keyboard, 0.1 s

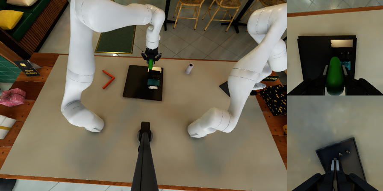R 710 777 433, 1 100 0, -98 1 -19, 2. L 52 630 585, 1 100 2, 99 0 -13, 31. Camera 805, 0 89 45, 100 0 0

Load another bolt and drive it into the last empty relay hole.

R> x2 L> x10
